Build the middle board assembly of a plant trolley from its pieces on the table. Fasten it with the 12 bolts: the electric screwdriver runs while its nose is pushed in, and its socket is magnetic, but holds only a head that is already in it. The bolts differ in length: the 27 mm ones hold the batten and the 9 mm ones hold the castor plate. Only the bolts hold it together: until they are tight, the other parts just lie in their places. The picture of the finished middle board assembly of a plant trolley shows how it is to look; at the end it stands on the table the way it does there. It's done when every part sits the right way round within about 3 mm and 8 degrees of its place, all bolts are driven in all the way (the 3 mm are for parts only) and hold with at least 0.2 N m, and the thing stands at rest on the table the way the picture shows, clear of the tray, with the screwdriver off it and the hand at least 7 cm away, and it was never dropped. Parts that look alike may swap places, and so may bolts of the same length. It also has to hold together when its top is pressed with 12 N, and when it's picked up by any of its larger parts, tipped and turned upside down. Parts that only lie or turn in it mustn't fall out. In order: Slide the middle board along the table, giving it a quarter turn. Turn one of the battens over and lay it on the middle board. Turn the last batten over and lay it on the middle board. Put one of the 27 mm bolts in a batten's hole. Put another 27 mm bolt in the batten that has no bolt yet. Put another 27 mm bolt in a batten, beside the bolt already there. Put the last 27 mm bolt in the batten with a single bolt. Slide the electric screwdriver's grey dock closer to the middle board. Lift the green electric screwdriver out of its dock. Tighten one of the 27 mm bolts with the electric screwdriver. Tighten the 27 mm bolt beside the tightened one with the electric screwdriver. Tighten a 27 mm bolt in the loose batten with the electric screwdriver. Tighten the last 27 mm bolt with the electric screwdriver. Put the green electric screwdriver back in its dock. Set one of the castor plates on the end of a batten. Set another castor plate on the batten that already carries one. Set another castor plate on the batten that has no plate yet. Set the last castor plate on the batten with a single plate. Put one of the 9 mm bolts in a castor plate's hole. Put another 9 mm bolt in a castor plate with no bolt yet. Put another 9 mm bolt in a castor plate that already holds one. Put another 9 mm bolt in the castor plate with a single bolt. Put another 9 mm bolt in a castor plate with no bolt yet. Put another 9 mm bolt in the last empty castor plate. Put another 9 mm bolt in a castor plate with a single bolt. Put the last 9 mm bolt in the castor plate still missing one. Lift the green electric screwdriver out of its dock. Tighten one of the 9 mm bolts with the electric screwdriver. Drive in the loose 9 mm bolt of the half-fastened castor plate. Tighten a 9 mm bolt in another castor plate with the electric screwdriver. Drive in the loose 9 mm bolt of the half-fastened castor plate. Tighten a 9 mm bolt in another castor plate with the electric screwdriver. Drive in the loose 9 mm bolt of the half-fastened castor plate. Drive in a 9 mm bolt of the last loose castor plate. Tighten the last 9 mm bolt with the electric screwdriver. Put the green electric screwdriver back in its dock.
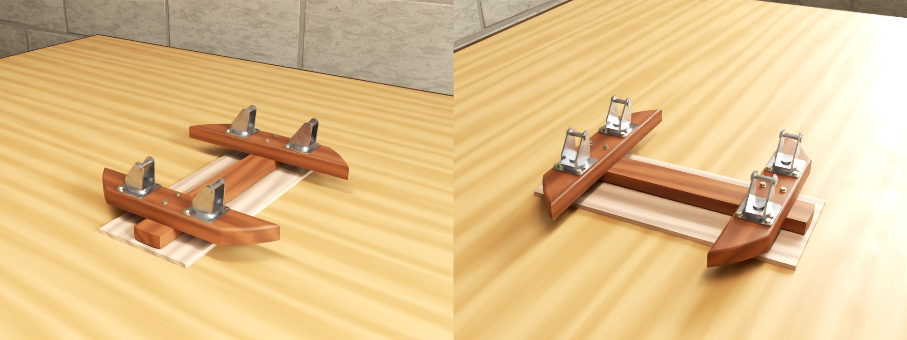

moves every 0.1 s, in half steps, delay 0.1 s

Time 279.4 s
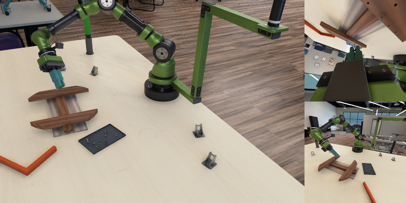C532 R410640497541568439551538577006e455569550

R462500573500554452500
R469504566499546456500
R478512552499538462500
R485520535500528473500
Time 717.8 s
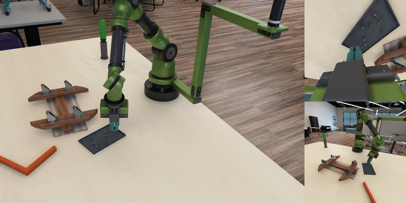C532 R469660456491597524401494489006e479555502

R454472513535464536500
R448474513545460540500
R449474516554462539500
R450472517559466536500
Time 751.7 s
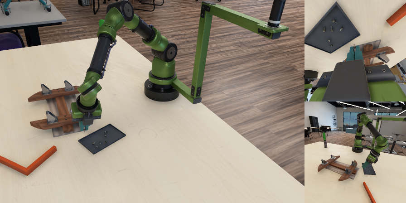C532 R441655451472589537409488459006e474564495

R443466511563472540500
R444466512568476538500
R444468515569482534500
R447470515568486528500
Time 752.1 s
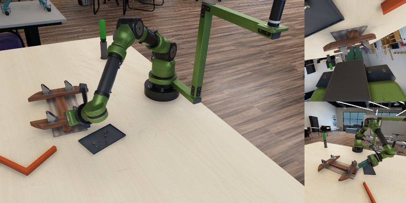C532 R428648453442552563423489437006e484572479

R454476513562490523500
R464486511554496518500
R471498509541498514500e503564476
R476512509529500509500
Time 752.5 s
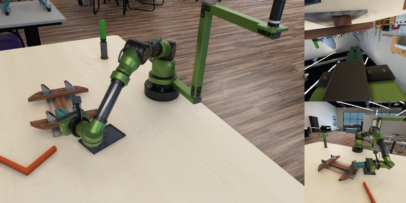C532 R419644456433511573427507432006e490588467

R482520511517500505500
R489526509
R493522508
R497516503500500500500
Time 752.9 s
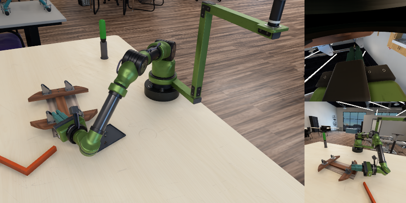C532 R416648458432501574427512433006e488598465

hold
hold
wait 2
R499500502
hold
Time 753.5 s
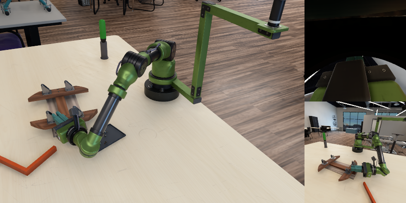C532 R415650458432501574427512433006e488599465

R500500500
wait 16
R500502500
R500504500
R500506500
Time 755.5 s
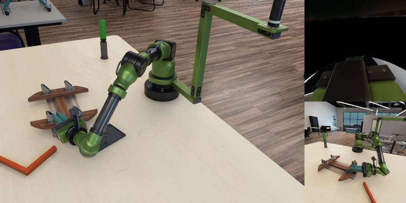C532 R415650459432501574427512433006e488599465

R500506500
R500506500
R499506502
hold
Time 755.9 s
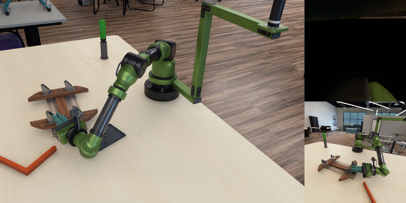C532 R415651458432501574427512433006e488600465

hold
R498502499
R500502497
R500502497
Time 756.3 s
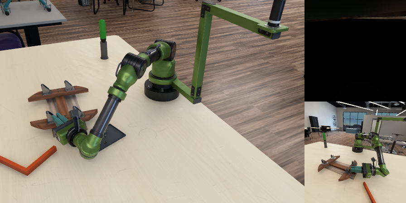C532 R415651458432501574427512433006e488601465

R498502499
R497502497
R498502496
R498502496
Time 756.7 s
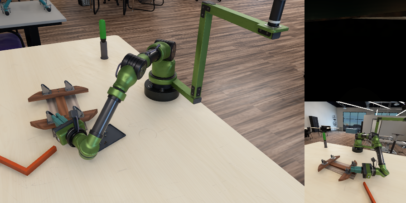C532 R415651458433501574427512433006e487601465

hold
hold
hold
R498504496496498502500
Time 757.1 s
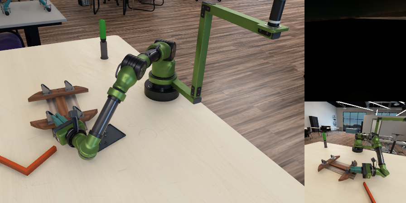C532 R415651458433501574426512433006e487602465

R501504498493498505500
R503504500492498506500
R502504501492500506500
R500500500495500506500
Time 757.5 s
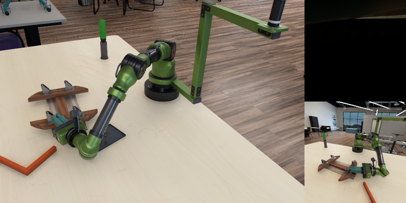C532 R415652459432501574427507433006e487601465

hold
R501500498
hold
hold
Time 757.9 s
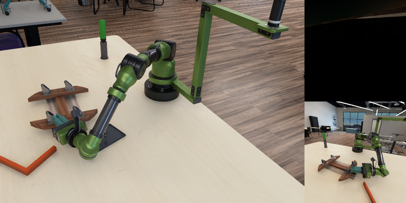C532 R415652459432501574426504432006e487601465

hold
hold
R500500500500500500515
R500500500500500500507
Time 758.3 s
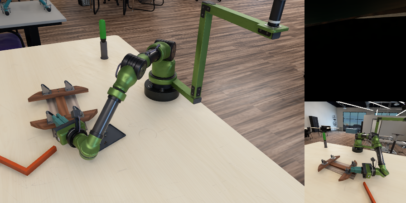C532 R415652459432501574426504432006e487601465

hold
hold
hold
hold
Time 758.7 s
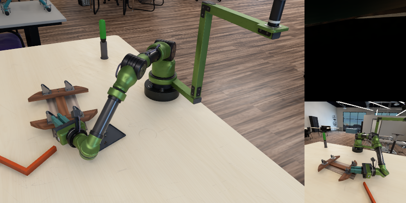C532 R415652459432501574426504432013e487601465

hold
hold
hold
hold
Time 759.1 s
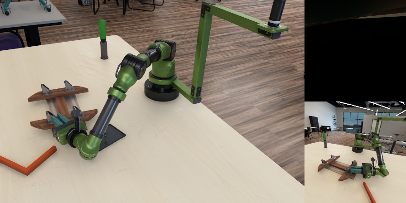C532 R415652459432501574426504432013e487601465

hold
hold
hold
hold
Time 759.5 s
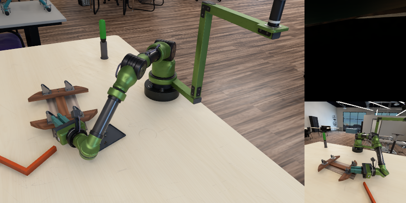C532 R415652459432501574426504432013e487601465

hold
hold
hold
hold
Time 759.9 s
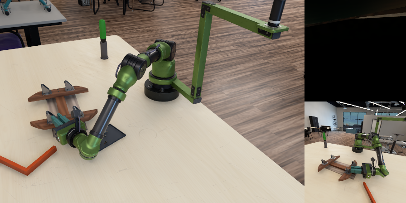C532 R415652459432501574426504432013e487601465

hold
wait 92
R503498497
R507494492
R511484488498500499500
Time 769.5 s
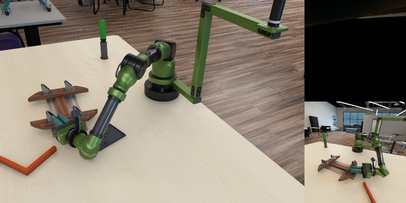C532 R415652458432501574426504432013e488601465

R516468485496500499500
R522460482489498501500
R526464483475498502500
R533478484457498500500
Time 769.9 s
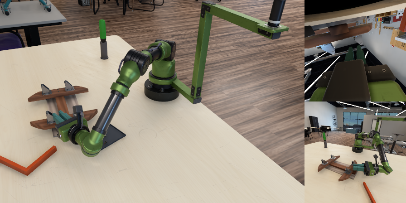C532 R419646455432504573427501432013e490596465

R541496483441500501500e490418536
R550510480429504499500
R552516477423510496500
R554520478422516492500
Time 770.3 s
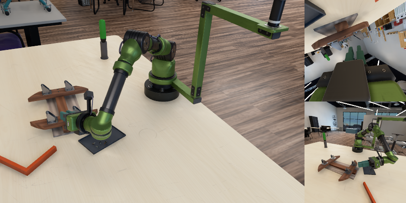C532 R427644451432534565427473437013e489579472

R558520479423522488500
R560518478425528482500
R561516476429532478500
R562516475433538473500e467464564
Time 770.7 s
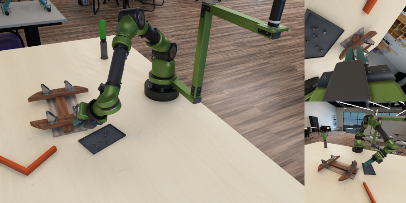C532 R440648446446572544416453473013e484565485

R566516476438542467500
R565514480447544464500
R564516482453546459500
R550520485465538464500
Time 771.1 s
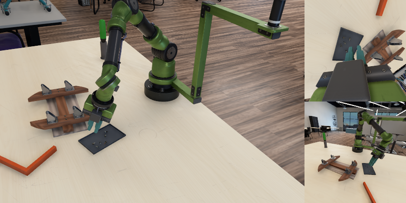C532 R455651441474595517406471519013e478558498

R531526492480524477500
R514524499492512488500
R504514501497504495500
hold
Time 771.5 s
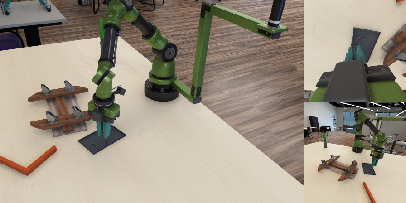C532 R462656439495600502409494541013e473558504

hold
hold
hold
R500500500
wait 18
R500500500500500500497
R502504504
R502512510500498497500
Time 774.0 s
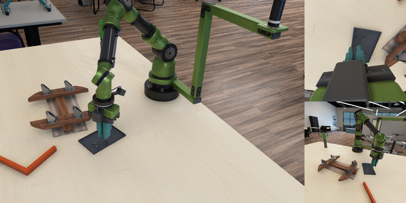C532 R462656439495600502409495542013e473558504

R502522515498498496507
R505530518497498495500
R507532519497498495500e481512510
R507530517498498496500
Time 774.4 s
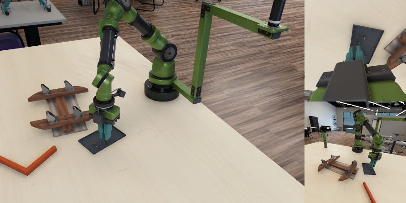C532 R463661442498600500409498540010e471559505

R505524510500498497500
R500516506
R499510502
hold
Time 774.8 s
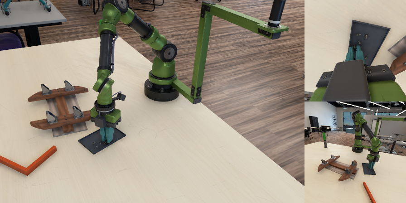C532 R464666444500600500408500539010e468561506

R498502499
R500500500500500500490
R500500500
hold
hold
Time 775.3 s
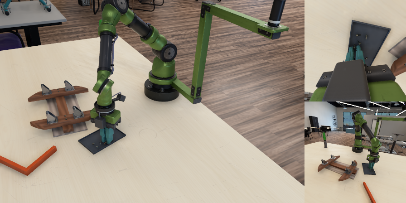C532 R464667444500600500408500539010e468562505

hold
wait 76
R500492500
R500484500500502500500
R492470503498508499500
